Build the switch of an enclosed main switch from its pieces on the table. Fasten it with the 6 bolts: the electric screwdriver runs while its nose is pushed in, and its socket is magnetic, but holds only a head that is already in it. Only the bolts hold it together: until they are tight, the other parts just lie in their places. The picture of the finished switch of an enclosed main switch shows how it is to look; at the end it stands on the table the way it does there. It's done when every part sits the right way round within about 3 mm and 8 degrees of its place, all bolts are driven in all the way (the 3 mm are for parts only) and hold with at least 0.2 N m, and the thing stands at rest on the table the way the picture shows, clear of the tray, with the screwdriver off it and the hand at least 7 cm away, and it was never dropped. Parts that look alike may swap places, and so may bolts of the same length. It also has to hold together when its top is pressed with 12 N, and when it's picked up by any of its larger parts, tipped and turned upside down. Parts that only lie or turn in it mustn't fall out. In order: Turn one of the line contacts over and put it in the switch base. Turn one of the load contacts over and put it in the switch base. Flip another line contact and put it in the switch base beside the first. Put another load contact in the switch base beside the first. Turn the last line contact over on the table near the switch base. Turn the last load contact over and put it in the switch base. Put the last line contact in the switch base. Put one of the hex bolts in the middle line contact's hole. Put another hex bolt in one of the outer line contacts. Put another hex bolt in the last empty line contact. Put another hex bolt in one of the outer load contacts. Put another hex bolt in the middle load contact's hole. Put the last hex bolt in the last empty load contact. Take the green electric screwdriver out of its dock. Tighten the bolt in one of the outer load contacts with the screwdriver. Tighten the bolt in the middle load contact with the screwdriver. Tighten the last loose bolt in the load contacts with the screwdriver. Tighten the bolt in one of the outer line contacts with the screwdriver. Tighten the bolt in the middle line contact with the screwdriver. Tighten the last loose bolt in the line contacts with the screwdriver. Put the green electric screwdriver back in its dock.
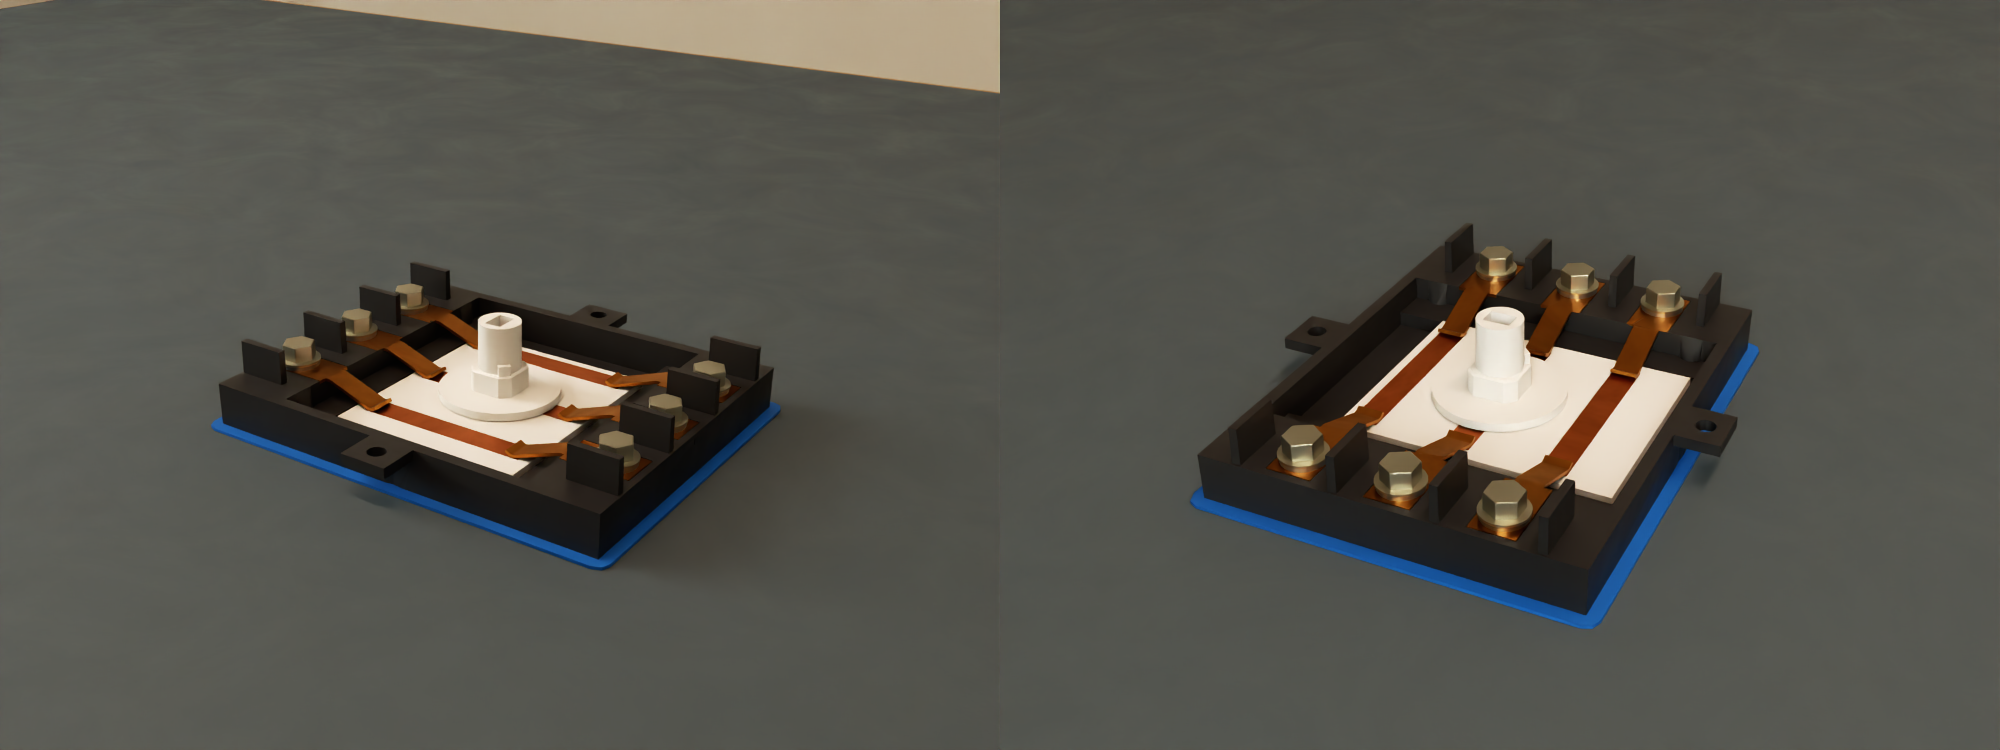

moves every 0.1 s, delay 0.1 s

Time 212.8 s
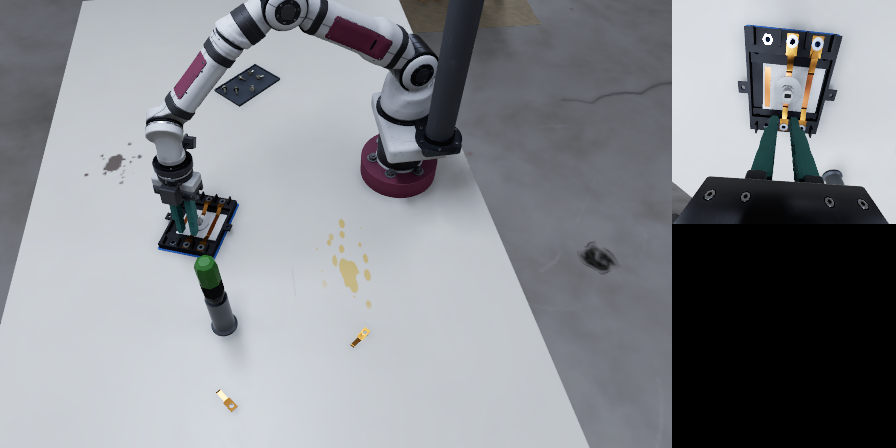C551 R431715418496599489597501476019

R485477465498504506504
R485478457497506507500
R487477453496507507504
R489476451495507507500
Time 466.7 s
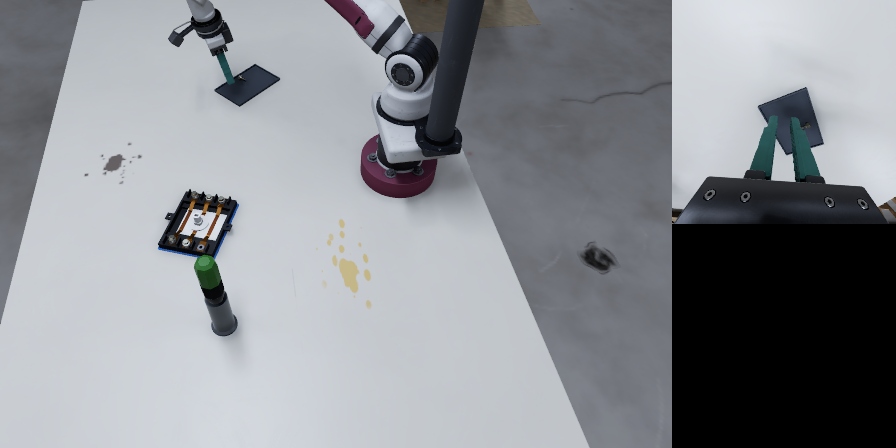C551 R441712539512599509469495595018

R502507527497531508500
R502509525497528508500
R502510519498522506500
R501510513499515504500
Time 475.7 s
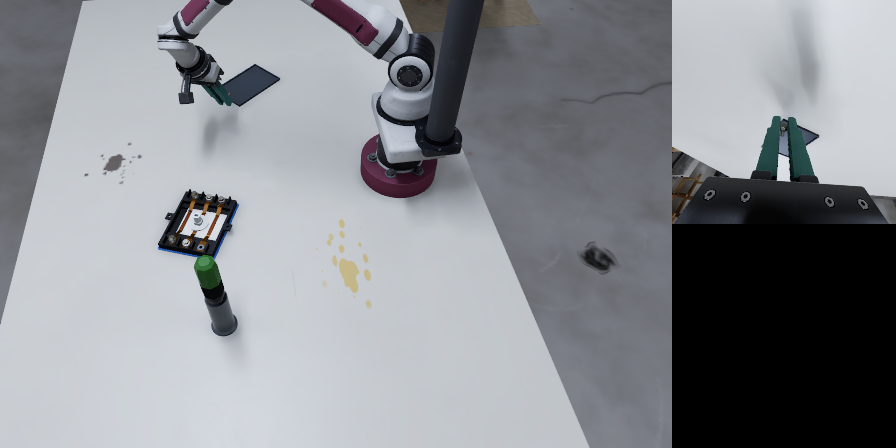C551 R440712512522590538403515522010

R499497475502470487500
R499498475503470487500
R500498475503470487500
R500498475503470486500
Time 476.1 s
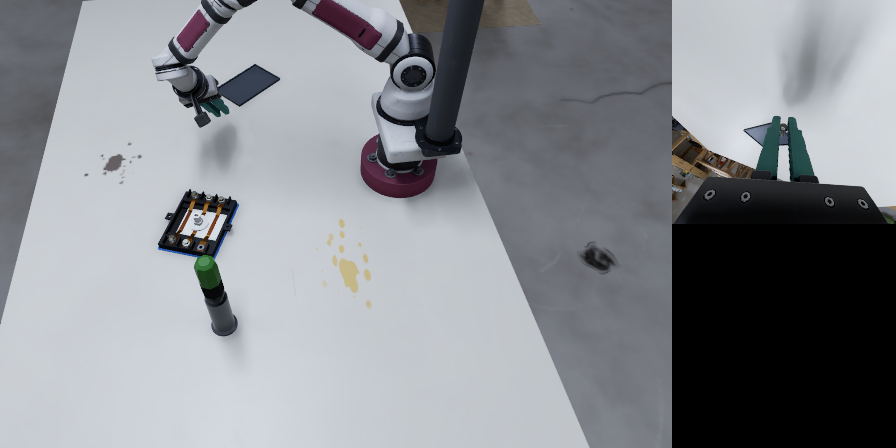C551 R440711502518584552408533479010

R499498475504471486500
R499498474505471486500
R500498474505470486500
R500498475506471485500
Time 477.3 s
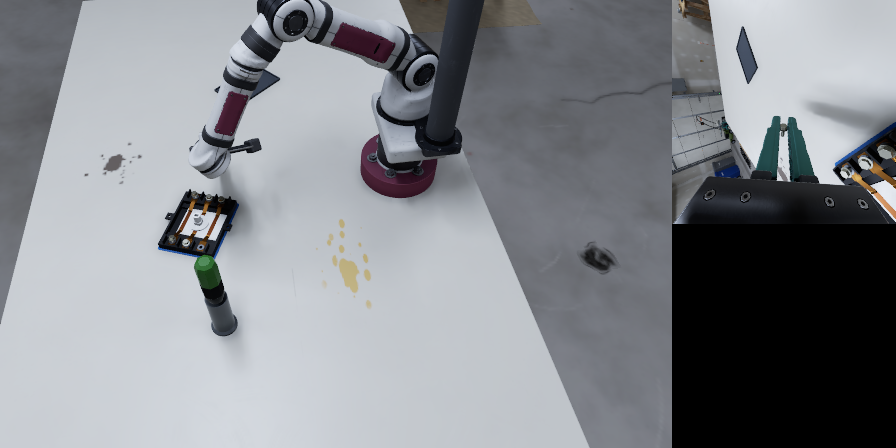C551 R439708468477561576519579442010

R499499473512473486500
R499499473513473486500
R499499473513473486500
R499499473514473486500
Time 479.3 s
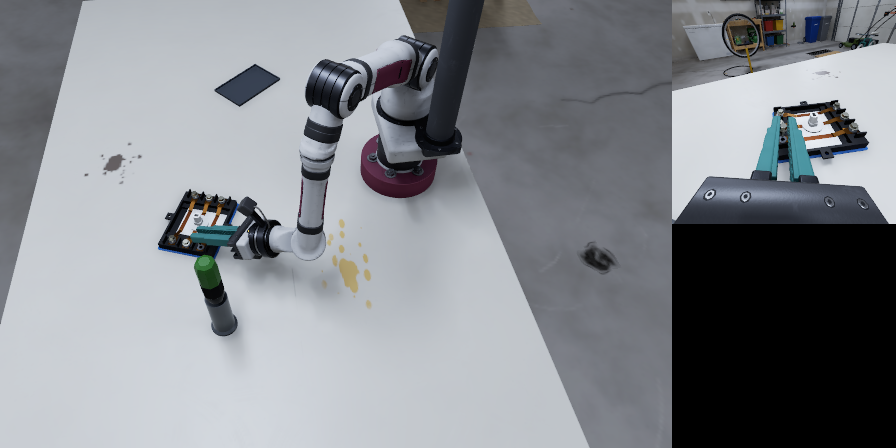C551 R437713415411534532538513592010

hold
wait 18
R500501499499500500500
R500503499498500501500
R500504500
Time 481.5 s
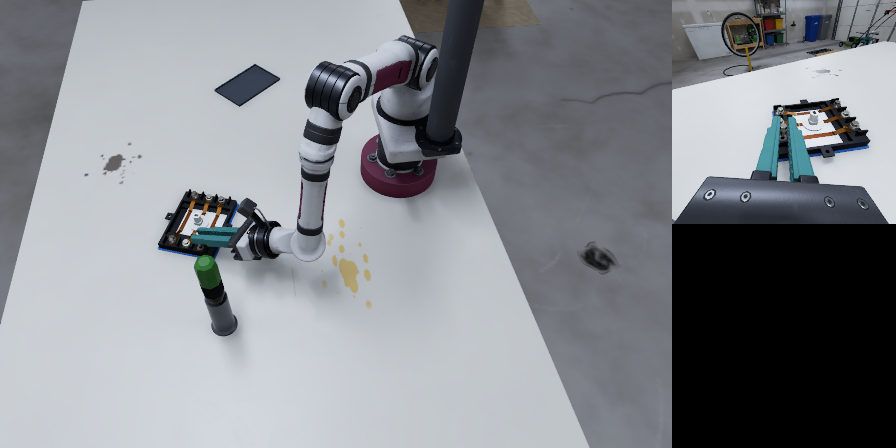C551 R437714415411534532538514591010

R500504500
R500502501
R500501501
R500501502
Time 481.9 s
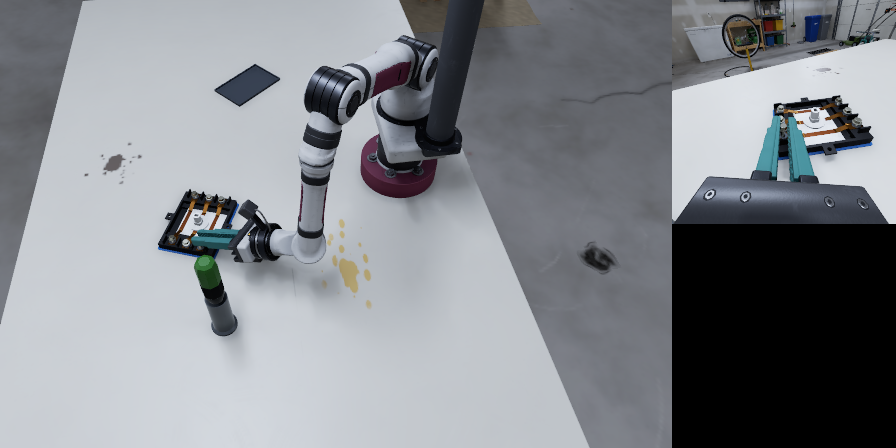C551 R437715415411534531538515591010

R499501502
R499500501503500500500
R500500499506500501500
R500500498508500502500
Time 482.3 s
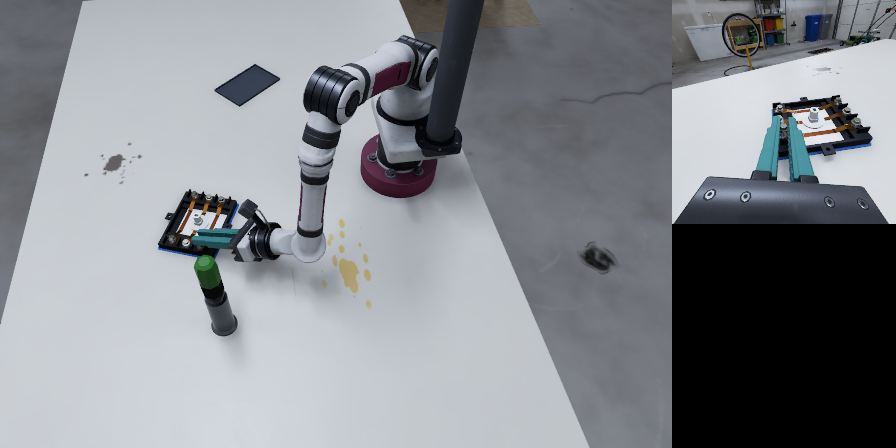C551 R437715415411533532538512592010

R500500497509500502500
R500501497508499501500
R500501498506499501500
R500501499504500501500
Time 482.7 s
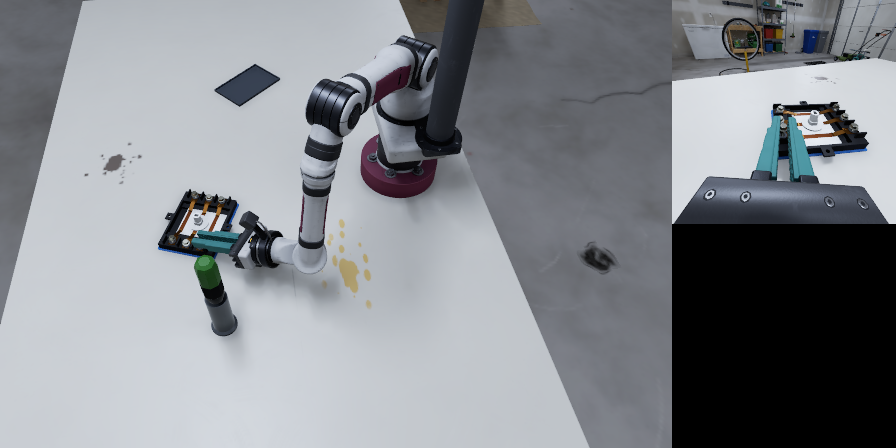C551 R437716414410527535537502593010

R500502500
R500502500
R500502500
hold
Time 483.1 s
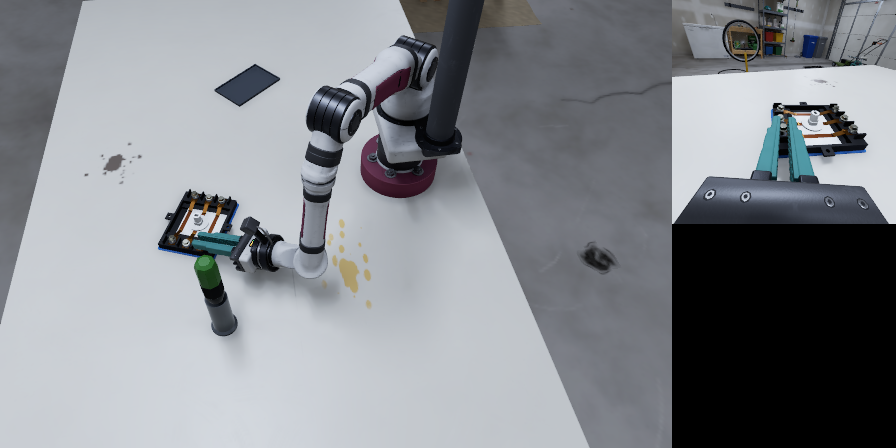C551 R437716414410525536537500593010

hold
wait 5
R500500500500500500514
R500500500500500500507
hold
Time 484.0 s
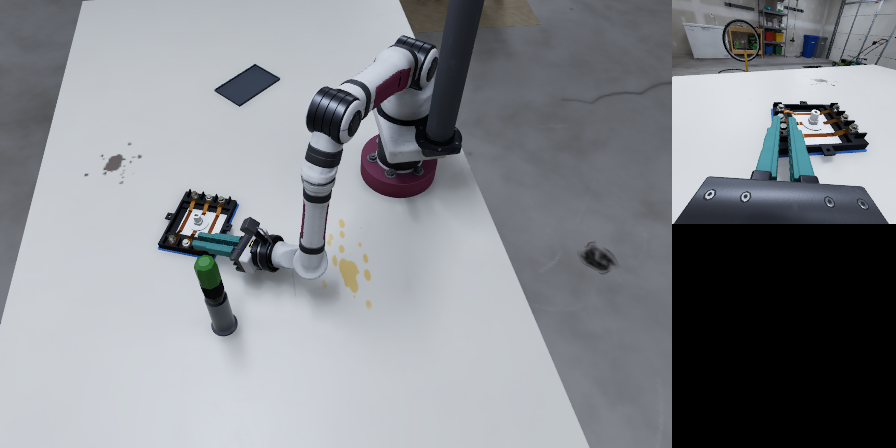C551 R437717414410526536537500593019

hold
hold
hold
hold
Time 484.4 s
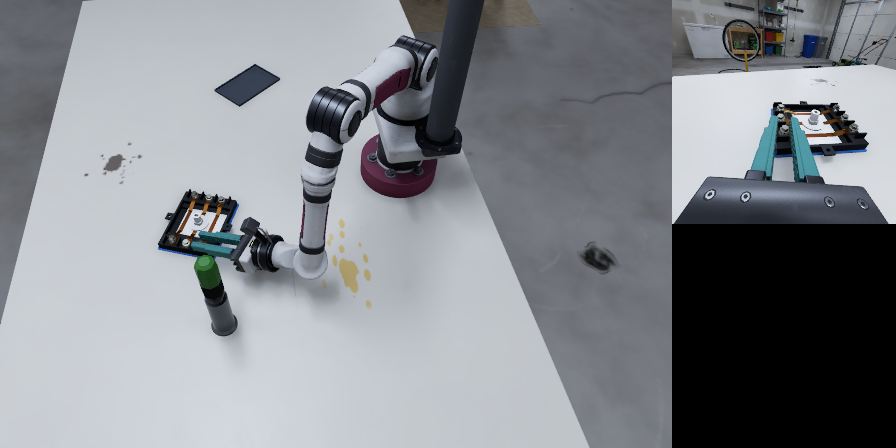C551 R437717414410526536537500593017

hold
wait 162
R500499500
R500497501
R500491502499502500500
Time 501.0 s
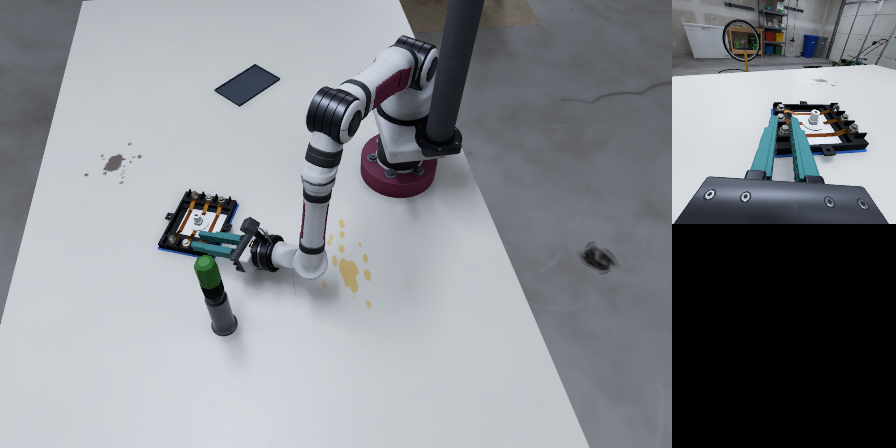C551 R437716414410526536537500593017

R500484505497505500504
R501477511493512501500
R503473517489519502509
R507473519486525501500
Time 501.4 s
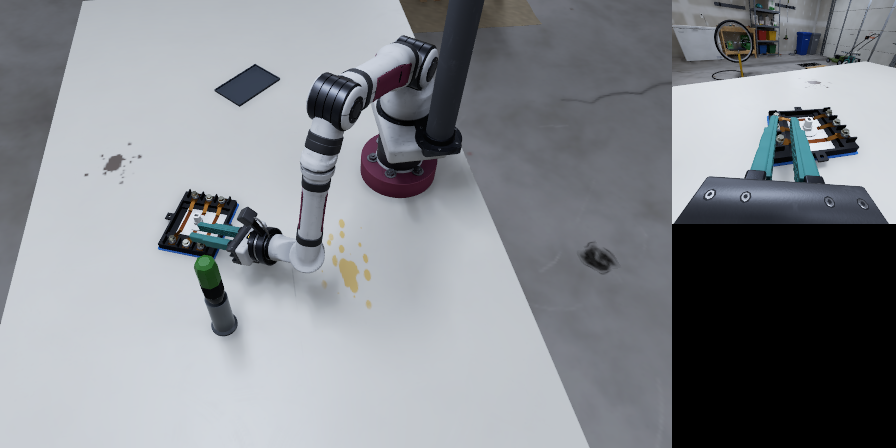C551 R438709417415528545548507587026

R512475519484528500504
R517479515482529499500
R520482509480528497505
R523484499478526496500
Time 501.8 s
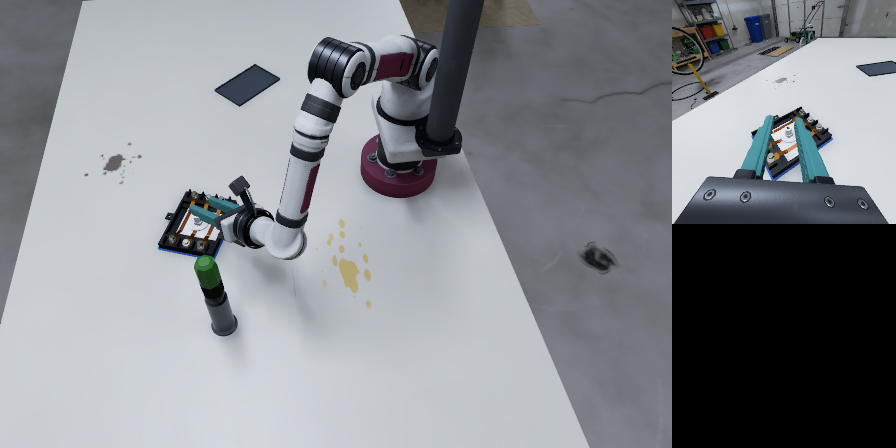C551 R444699424437543565578525558035

R523485490477525495505
R522485479475522493500
R520483469473519492504
R517479461472515492500
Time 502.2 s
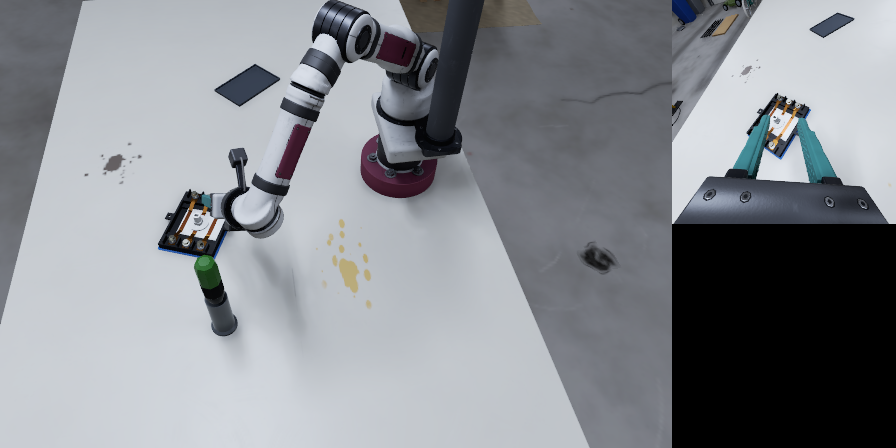C551 R453692417464570562593531519044

R514476456472511493504
R510473455473508494500
R507470454474505495504
R504469454475503496500
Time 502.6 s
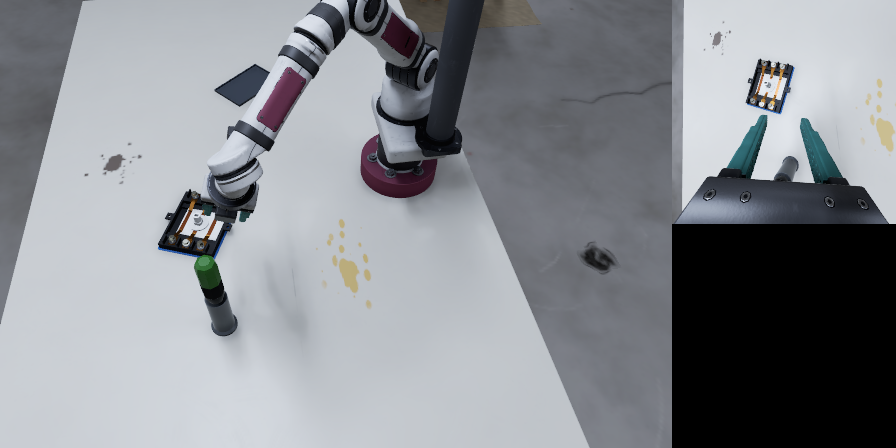C551 R459681399479592534597525493052

R502470455476503495506
R497477456476503492500
R492485457476503491504
R489495465479503491500
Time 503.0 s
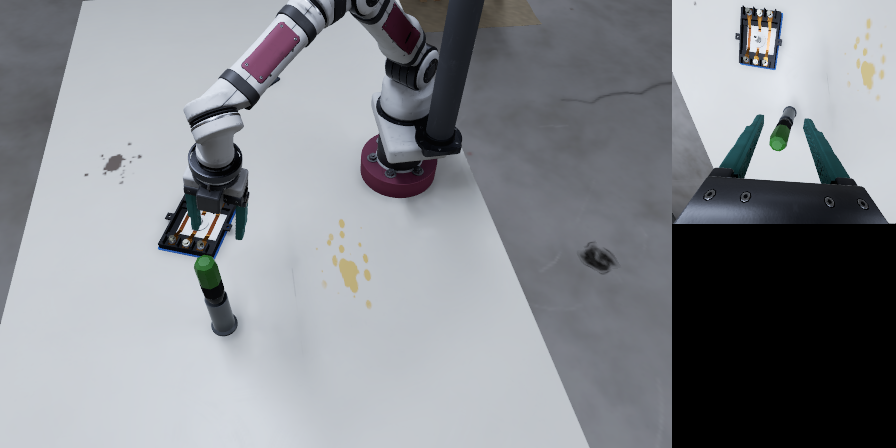C551 R458670379488599501598512482062

R489502476484502493500
R492504487491501496500
R496504495
hold
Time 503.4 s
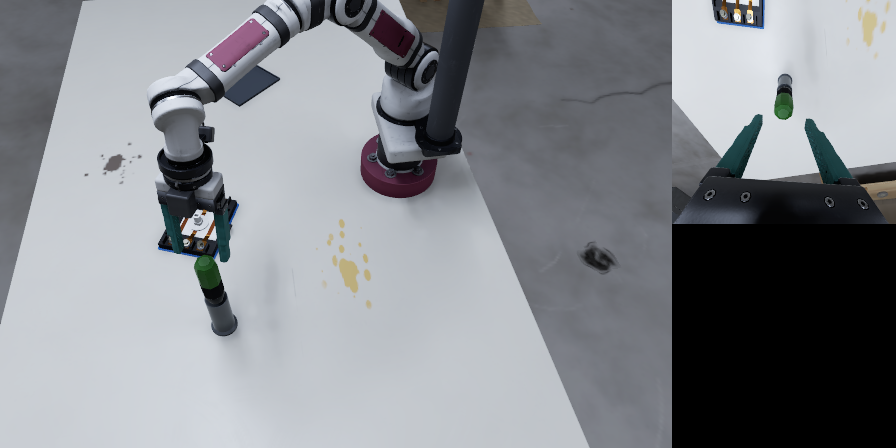C551 R455669371496599484598500478062

R500501500499500500500
hold
hold
hold
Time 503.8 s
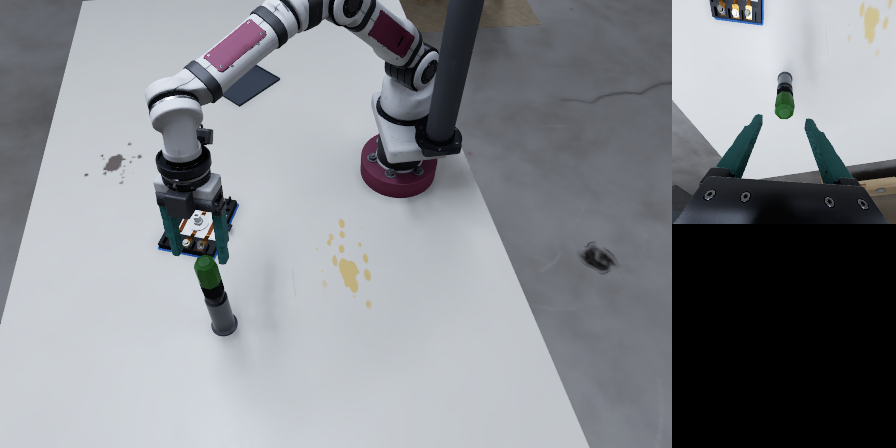C551 R455670371497598482598500478062

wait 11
R500501500
R500503500500500500495
R500510499
R500518499500501500489
R500525500
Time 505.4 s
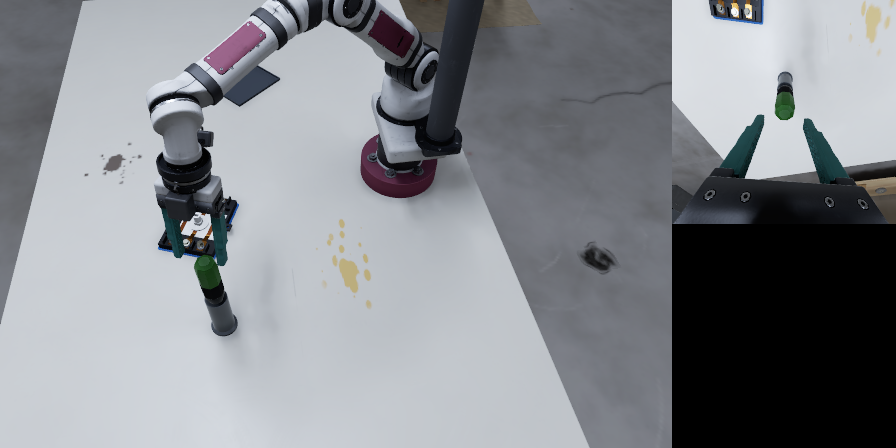C551 R455673370497598482598500478052

R499530500500500500496
R499532500
R500531499500500500497
R500525500
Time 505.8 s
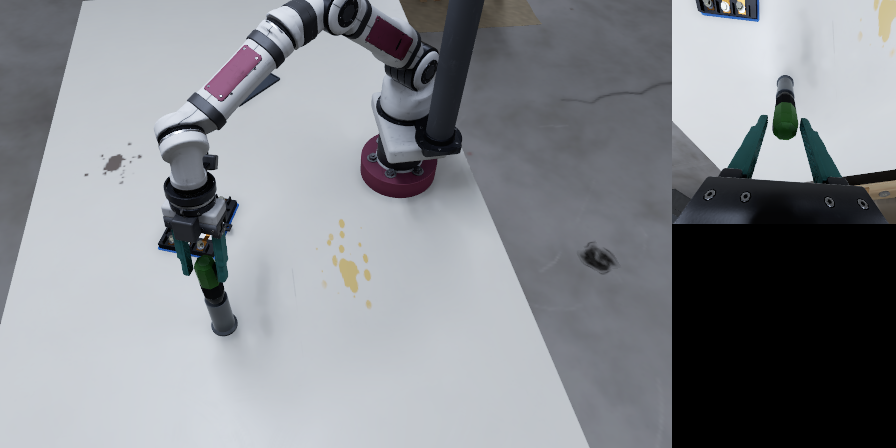C551 R454684370497598483597499478047

R500518500
R500510501
R501504500
R500501500
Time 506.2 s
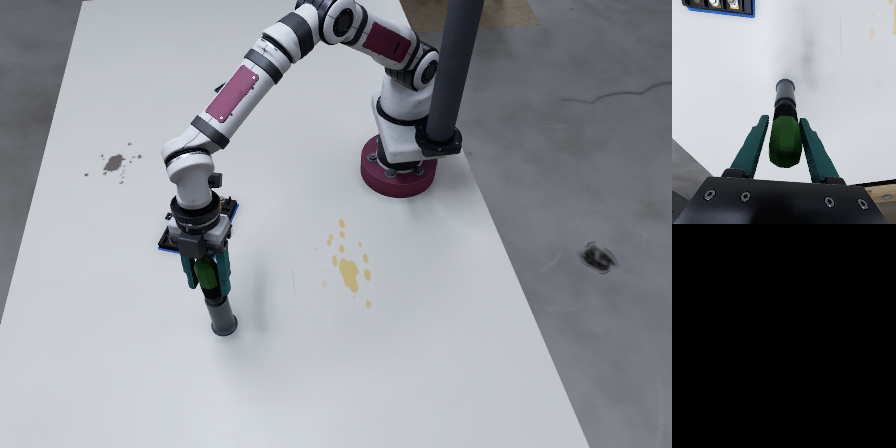C551 R454693370497598483597499477044

hold
R500500500500500500460
R500500500500500500460
R500500500500500500460
R500500500500500500461
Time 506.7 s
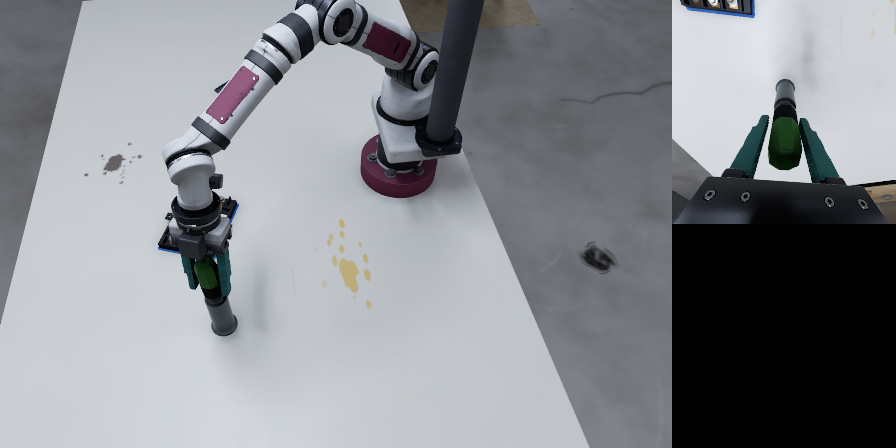C551 R454693370496598483597499477039

hold
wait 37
R499499500
R499494500
R499487500
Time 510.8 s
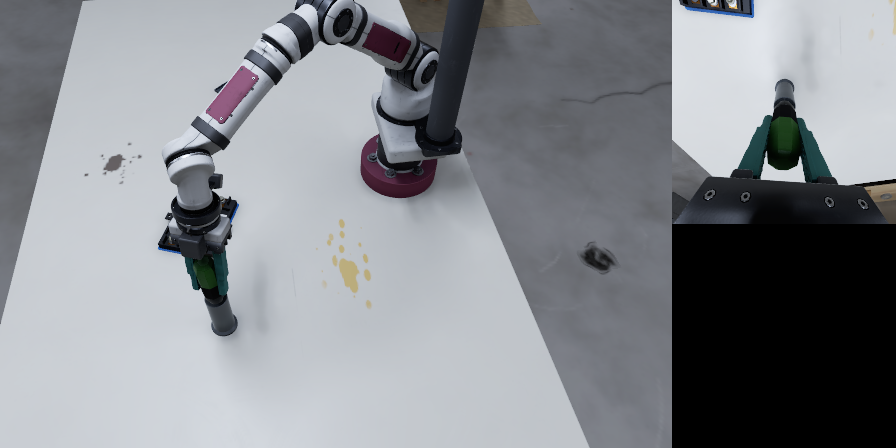C551 R455693370497598483597499477034

R500476500
R500466500
R500459501
R499455502500501500500
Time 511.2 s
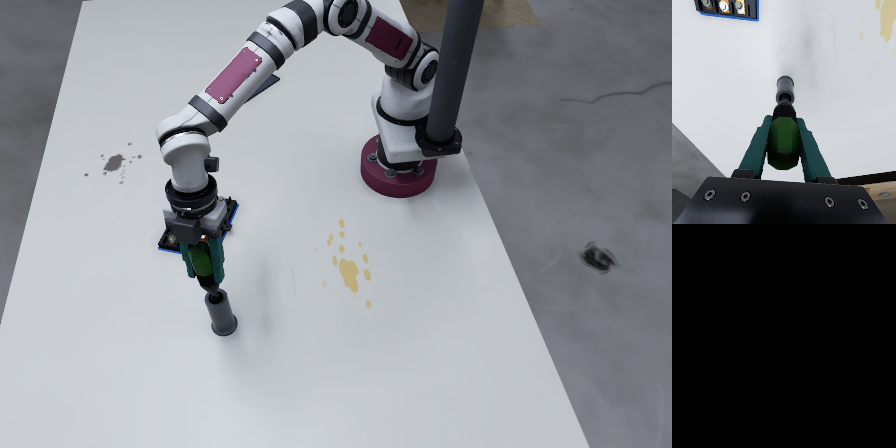C551 R454679371496598483597500477034

R497459508499505500500
R493466518497510499500
R487476530496516499500
R484487539496522498500
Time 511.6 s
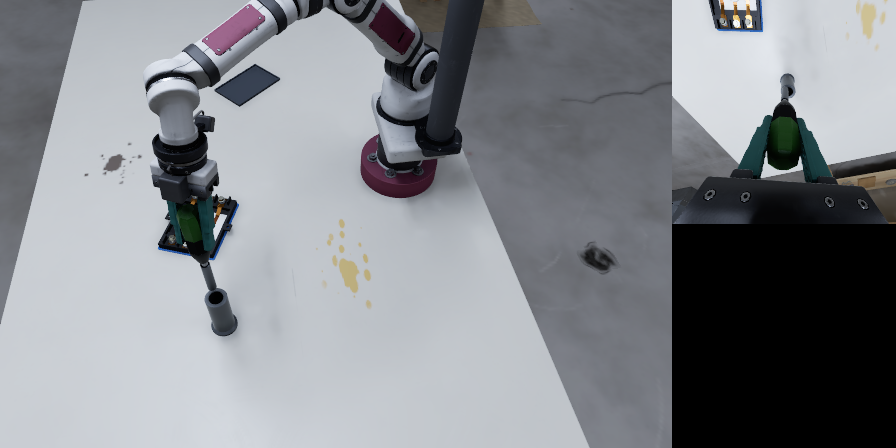C551 R451665378495598479593498464034

R482497545496526497500
R482504546496527497500
R483510546496528496500
R483514546497528496500
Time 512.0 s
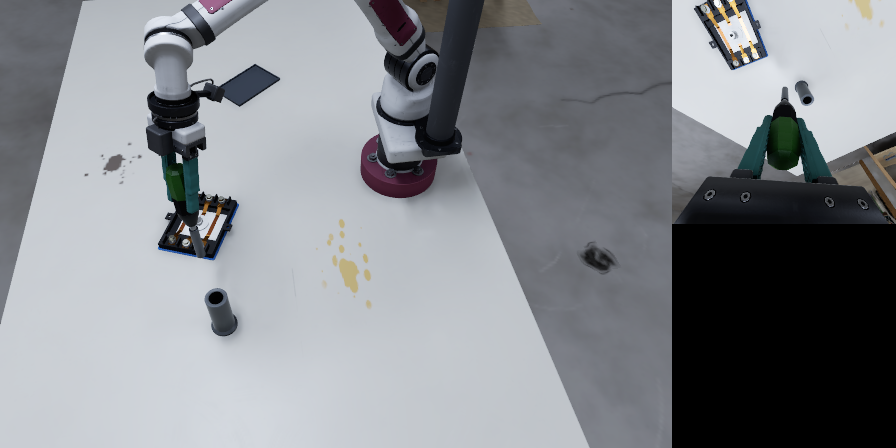C551 R444665394491596475576491436034

R483518545497528495500
R484522542497527495500
R487525535498523496500
R491526526499517497500
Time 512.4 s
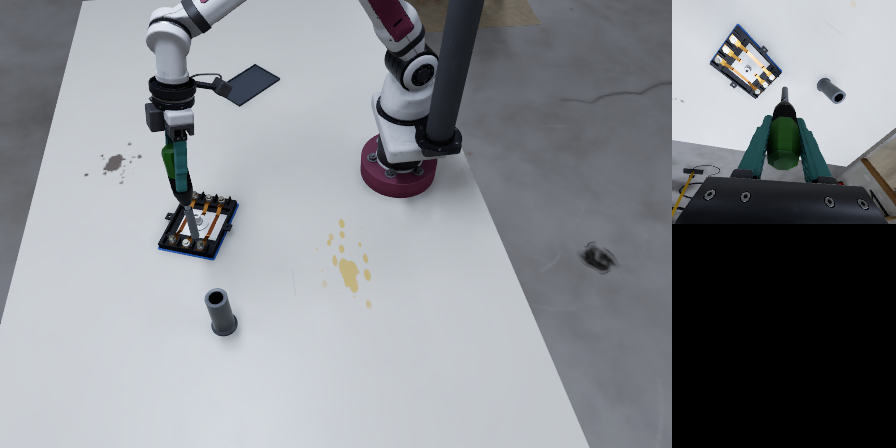C551 R436675414487596474541482411034

R495523516500511497500
R498518507500506498500
R499512501
R500506500
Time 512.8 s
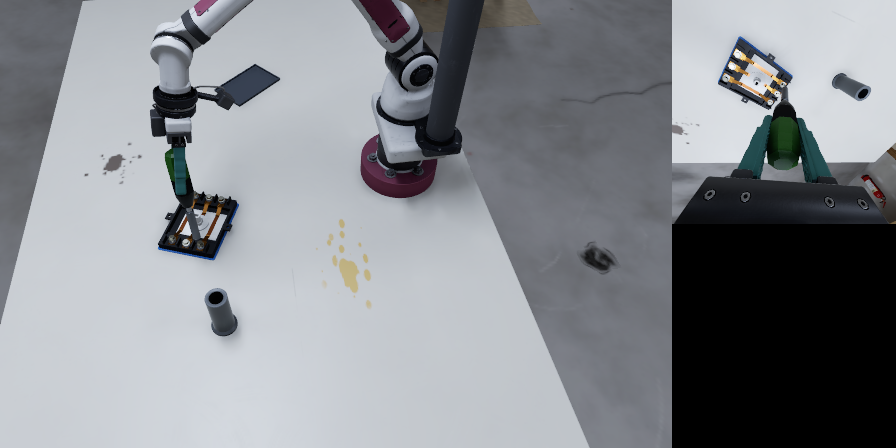C551 R435684418487596476530480407034

hold
R500499500
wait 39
R501501501
R501502503500500501500
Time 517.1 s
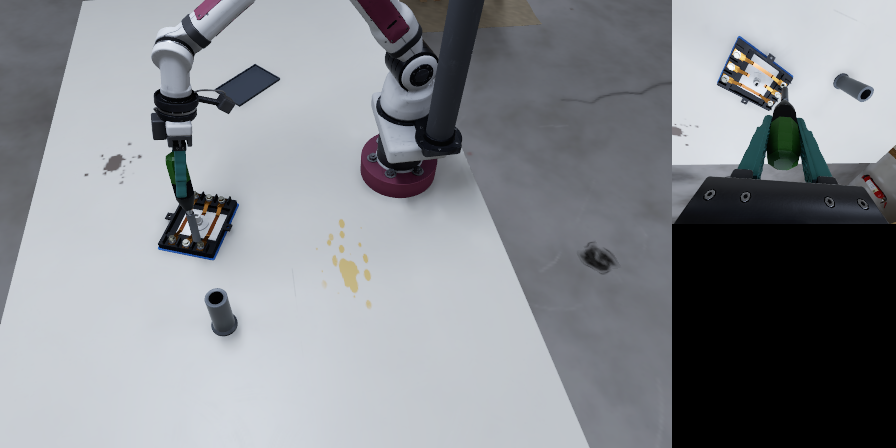C551 R435684418487596476530480407034

R502502504
R502503503
R501504501
R500504500
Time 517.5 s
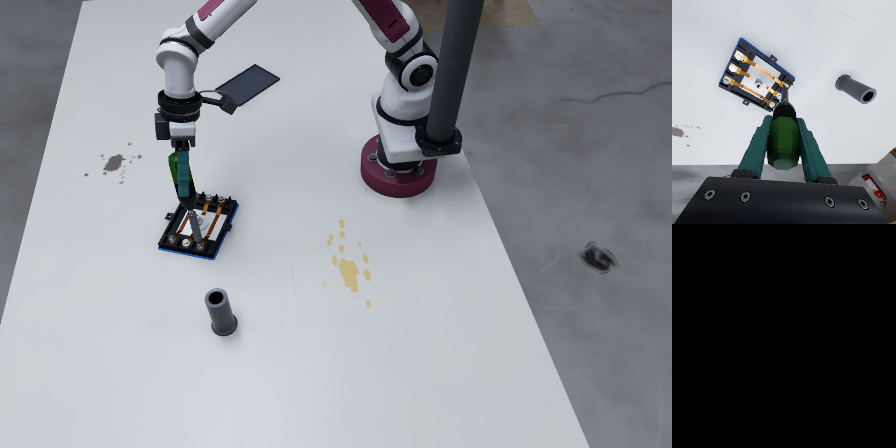C551 R435686420486596476531481407034

R500503499
R500503499
R500503499
R500503500500500501500
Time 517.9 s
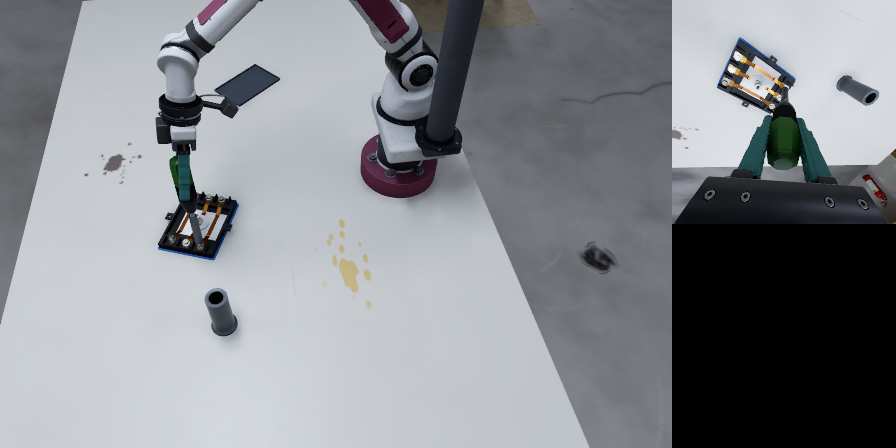C551 R435688419487596475531480407034

R500503500
R500503500
hold
hold
